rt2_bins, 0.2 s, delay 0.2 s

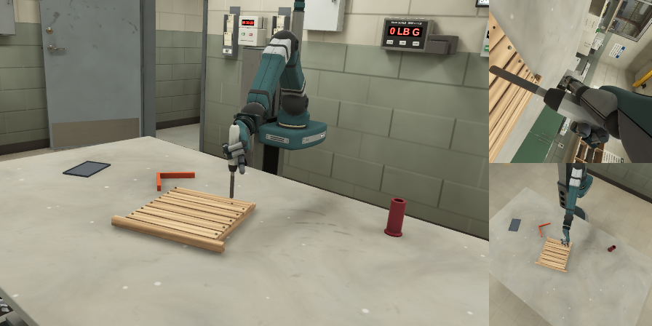R 255 -729 172, -34 -86 -38, 92 -38 4, 0, tips 66 96 79, 21 32 70, 5 34 59. Base. Camera 977 -1580 501, -57 77 -29, 79 60 6

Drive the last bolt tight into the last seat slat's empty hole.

0 128 128 127 127 128 128 255 128 128 128 128 128 128 128 128 128 128 128 128
